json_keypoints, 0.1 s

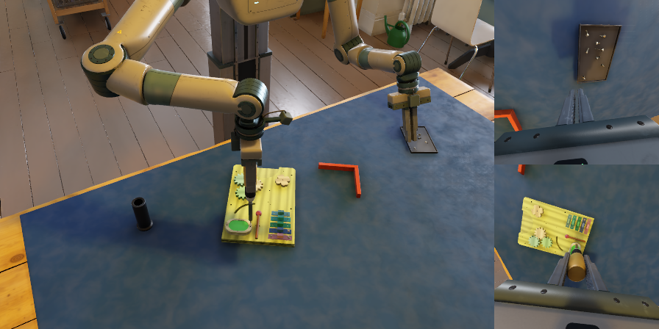R 570 -326 975, 0 1 -100, 90 -43 0, 34. L 525 335 826, 42 -1 -91, 32 94 14, 8. Base. Camera 1206 -673 1736, -64 34 -69, 47 88 0
{"right": {"points": [569.4, -326.4, 1094.7, 545.4, -314.0, 974.7, 594.5, -337.5, 974.8]}, "left": {"points": [474.0, 335.9, 934.4, 529.2, 348.3, 827.6, 520.2, 322.1, 823.6]}, "base": [0.0, 0.0, 0.000]}

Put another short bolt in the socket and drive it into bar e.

{"right": {"points": [569.2, -326.5, 1095.8, 560.7, -321.5, 975.8, 579.0, -330.2, 975.9]}, "left": {"points": [483.3, 373.9, 934.9, 528.9, 395.7, 825.1, 528.6, 366.8, 823.1]}}
